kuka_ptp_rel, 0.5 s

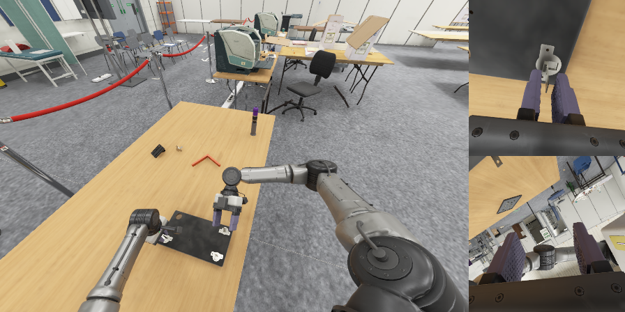R joints 38 56 -55 106 124 -78 -63, 375 -203 956, -44 76 -47, -89 -30 36, 60. L joints 61 -2 -80 47 62 -78 73, 595 -29 808, 0 1 -100, -40 92 1, 16. Torso joints 383. Base. Head -50 46. Camera 212 -62 1534, 45 -53 -72, -77 -64 0

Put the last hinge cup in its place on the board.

L: PTP_REL {A1 2.11, A2 2.32, A3 1.48, A4 6.67, A5 0.52, A6 -4.65, A7 2.96}
